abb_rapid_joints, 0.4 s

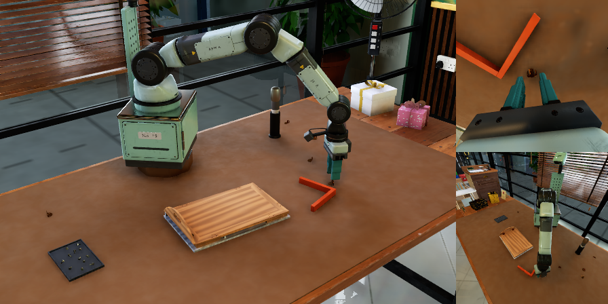R joints 6 67 3 74 -5 40 -17, 584 -72 42, 0 0 -100, -27 96 0, 31. Camera 485 -1601 875, -14 88 -45, 99 15 -2
MoveAbsJ [6.0,66.7,3.2,73.7,-4.5,39.8,-17.1], vmax, fine, tool0;
g_MoveTo 31.5;

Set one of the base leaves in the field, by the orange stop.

MoveAbsJ [5.9,68.9,3.1,72.5,-4.6,38.8,-17.1], vmax, fine, tool0;
g_MoveTo 31.0;
